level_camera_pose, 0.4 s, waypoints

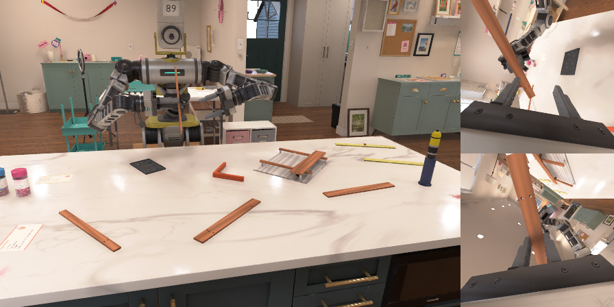R -211 265 1306, 97 0 22, -16 71 69, 26. L -99 293 1345, -93 31 -20, 25 93 28, 67. Base. Camera 559, 1 34 94, 100 -2 0
R447566576597500522484571569026 L475573586407531480525593528067 B500500500

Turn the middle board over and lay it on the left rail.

R447566576598500522485571569016 L467569581403508478493580559067
